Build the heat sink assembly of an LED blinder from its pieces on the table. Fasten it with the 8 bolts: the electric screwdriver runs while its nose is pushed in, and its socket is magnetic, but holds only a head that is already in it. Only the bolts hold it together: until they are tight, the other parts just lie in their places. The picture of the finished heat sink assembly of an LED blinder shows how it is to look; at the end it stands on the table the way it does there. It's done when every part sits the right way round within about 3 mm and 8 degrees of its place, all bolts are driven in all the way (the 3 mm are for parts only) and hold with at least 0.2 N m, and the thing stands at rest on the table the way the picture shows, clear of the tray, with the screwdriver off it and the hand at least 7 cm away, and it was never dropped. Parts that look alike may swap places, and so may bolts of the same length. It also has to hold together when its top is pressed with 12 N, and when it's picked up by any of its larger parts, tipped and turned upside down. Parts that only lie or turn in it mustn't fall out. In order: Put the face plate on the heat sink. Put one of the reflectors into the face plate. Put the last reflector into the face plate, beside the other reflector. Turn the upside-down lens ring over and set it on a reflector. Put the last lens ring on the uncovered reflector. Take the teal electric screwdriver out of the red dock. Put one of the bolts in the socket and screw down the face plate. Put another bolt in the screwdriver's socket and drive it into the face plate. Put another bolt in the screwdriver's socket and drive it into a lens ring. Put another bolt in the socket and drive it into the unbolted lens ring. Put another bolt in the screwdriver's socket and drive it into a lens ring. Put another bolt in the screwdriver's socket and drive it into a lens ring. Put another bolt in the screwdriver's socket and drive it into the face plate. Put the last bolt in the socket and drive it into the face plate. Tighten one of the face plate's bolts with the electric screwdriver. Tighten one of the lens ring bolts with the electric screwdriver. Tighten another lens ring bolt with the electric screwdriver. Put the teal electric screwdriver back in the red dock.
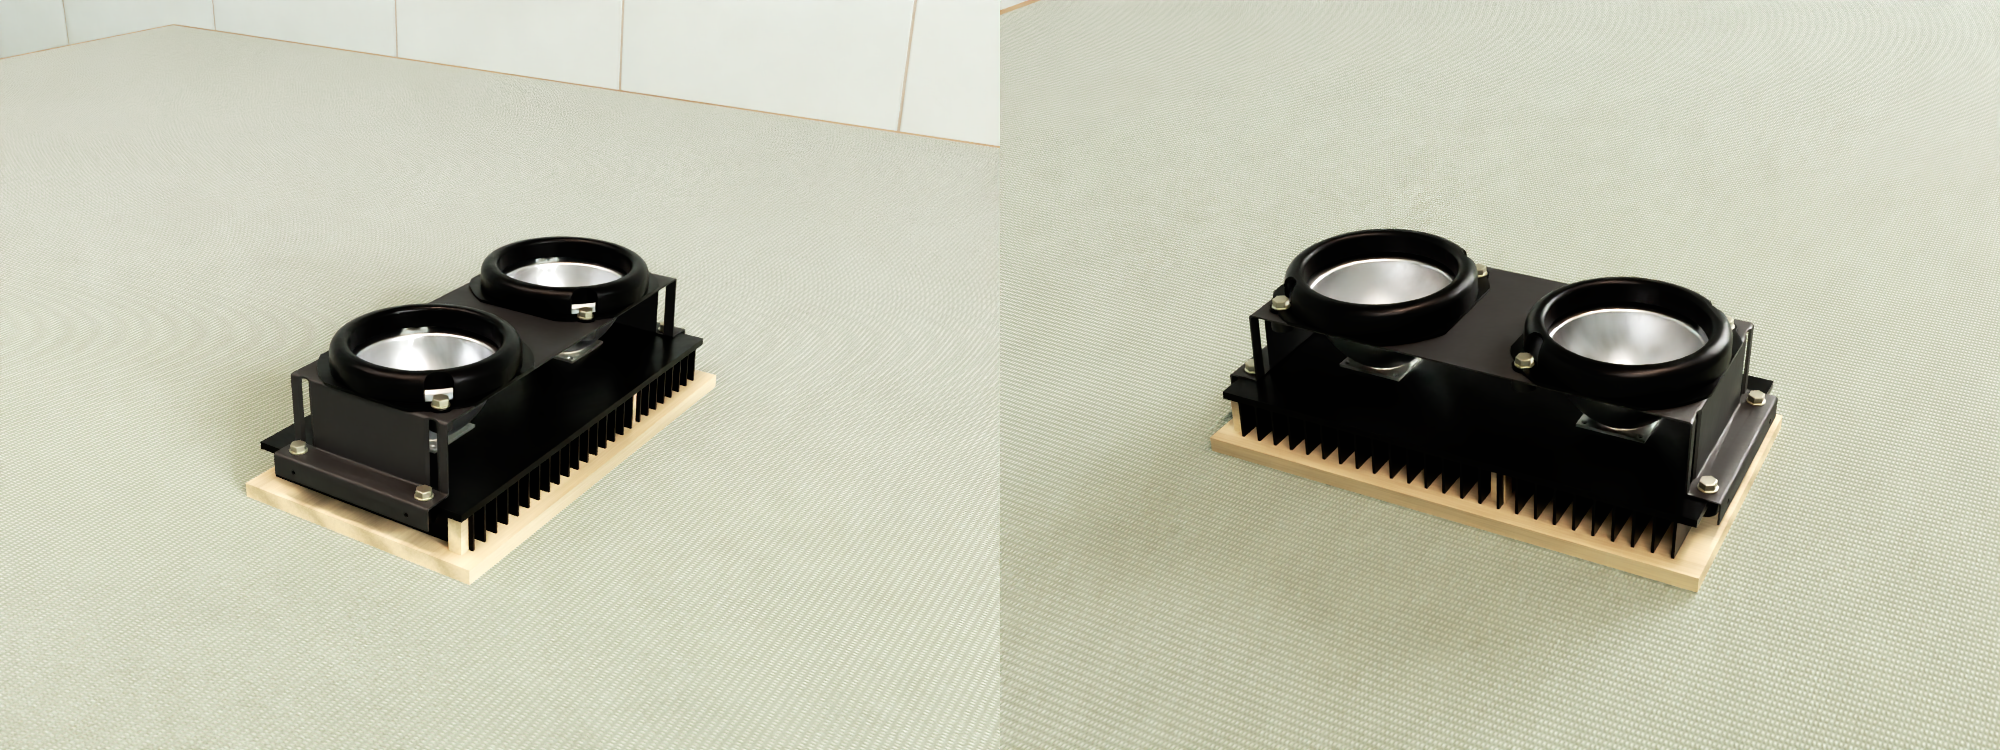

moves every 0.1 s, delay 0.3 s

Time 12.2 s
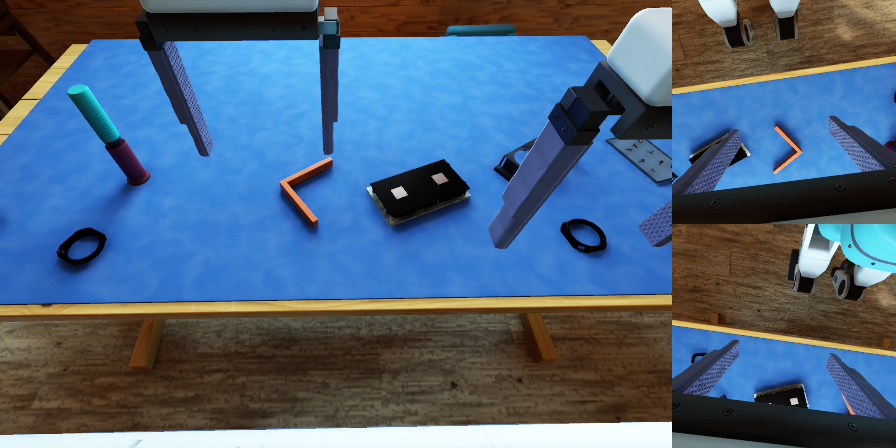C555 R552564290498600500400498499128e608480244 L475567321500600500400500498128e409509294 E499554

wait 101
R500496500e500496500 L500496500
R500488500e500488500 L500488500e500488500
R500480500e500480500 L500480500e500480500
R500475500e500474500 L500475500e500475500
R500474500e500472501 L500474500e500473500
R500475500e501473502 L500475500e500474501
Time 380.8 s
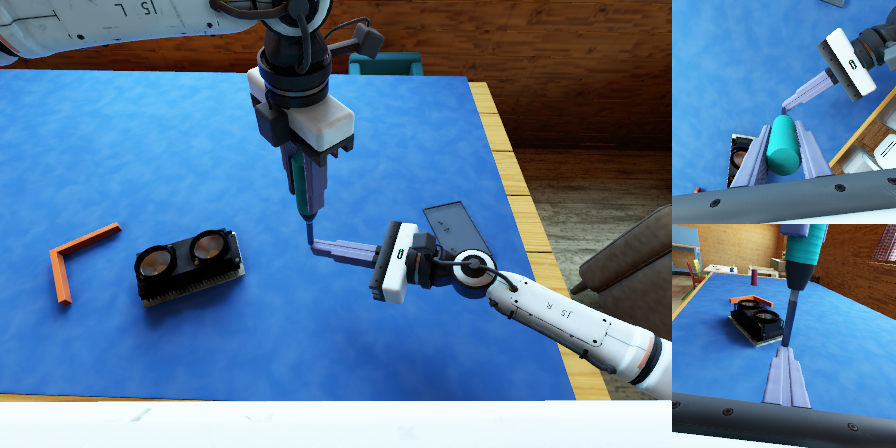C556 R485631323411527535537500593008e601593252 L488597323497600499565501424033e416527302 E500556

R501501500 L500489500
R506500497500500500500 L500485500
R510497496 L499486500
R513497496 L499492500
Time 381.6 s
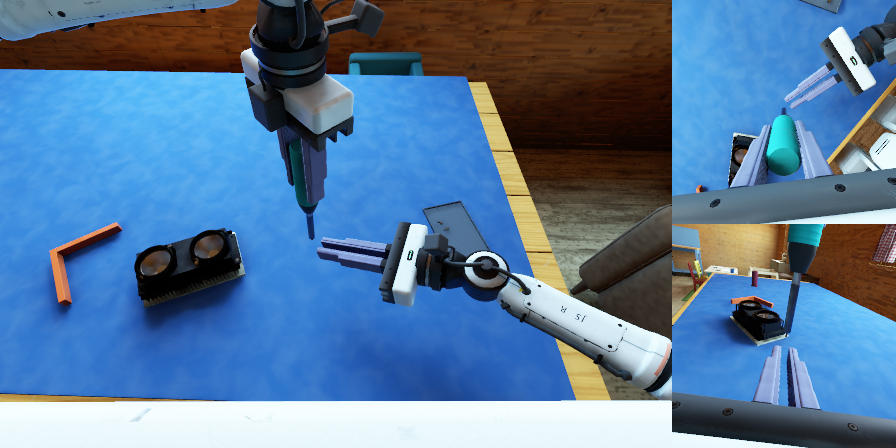C556 R490629321410527535537500593010e603592249 L489591323499600499565500424033e415525302 E500556

hold
hold
hold
hold
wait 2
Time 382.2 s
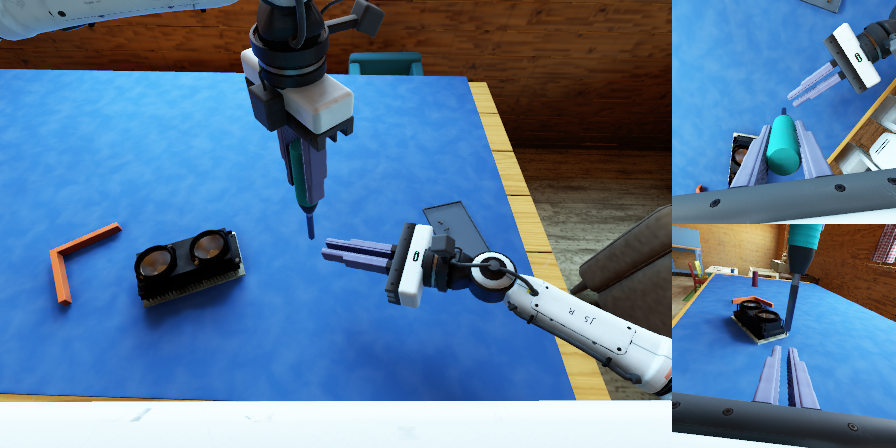C556 R491629320410527535536499593010e605592248 L489591323499600499565500424033e415525302 E500556

hold
hold
hold
hold
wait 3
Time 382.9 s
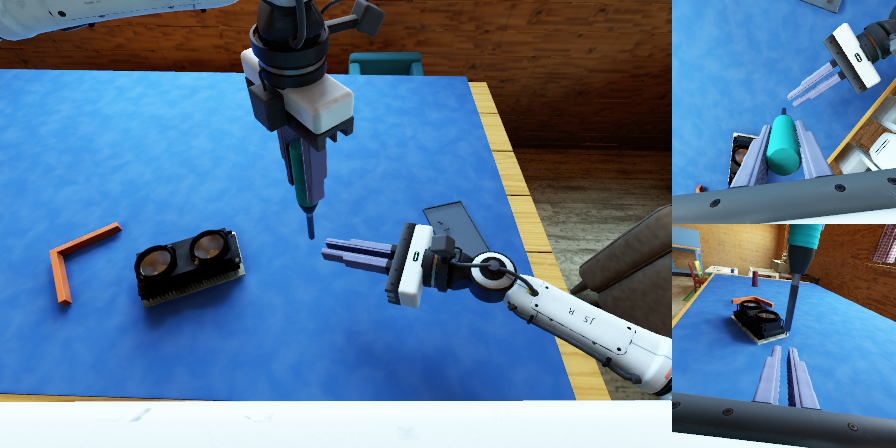C556 R491629320410527535536500593010e605592248 L489591323499600499565500424033e415525302 E500556

hold
hold
hold
hold
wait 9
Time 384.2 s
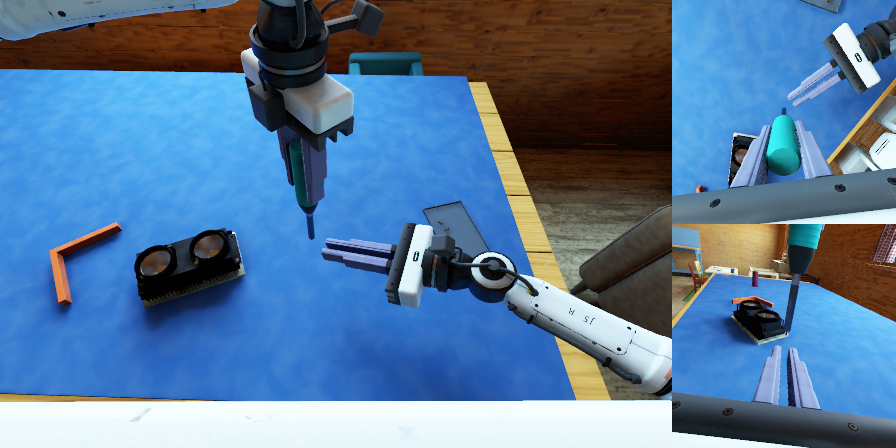C556 R491629320410527535536500593010e605592248 L489591323499600499565500424033e415525302 E500556

hold
hold
hold
hold
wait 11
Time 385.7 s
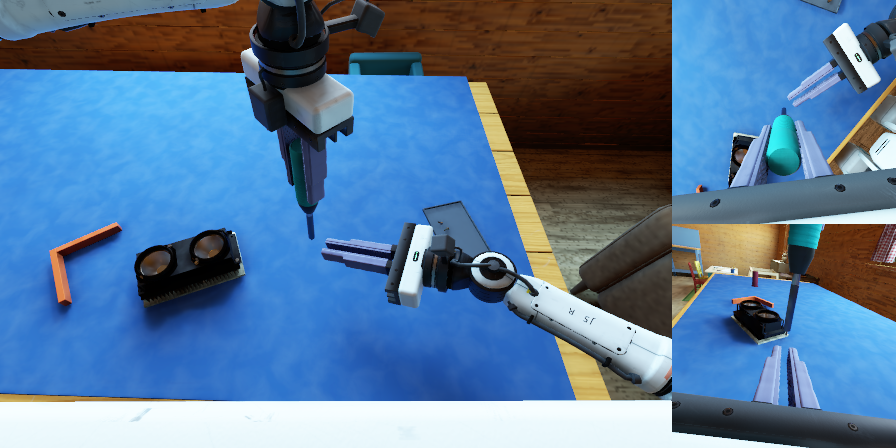C556 R491629320410527535536500593010e605592248 L489591323499600499565500424033e415525302 E500556

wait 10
R503501501499500498500 L497499501500503500500
R509503502498500495500 L493499502500508500500
R519506503495500490500 L486500504500517500500
R529509504492501485500 L478501506500528500500
